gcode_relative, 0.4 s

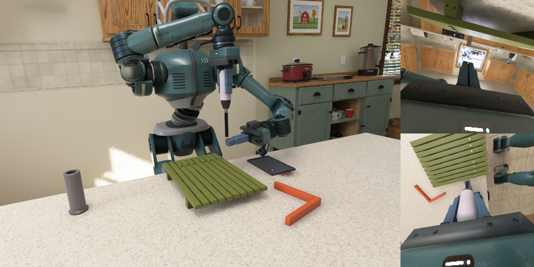R 469 -21 277, 0 1 -100, -100 0 0, 33. L 470 -10 107, 1 -99 -12, 100 1 0, 2. Base. Camera 1165 -380 343, -90 35 -25, 37 93 -5

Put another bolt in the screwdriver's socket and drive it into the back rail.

T1 G91 G1 X0.0 Y0.0 Z0.0 A0.0 B0.0 C0.0 S0.0
T2 G91 G1 X-0.3 Y1.1 Z7.5 A0.0 B0.0 C0.0 S0.0
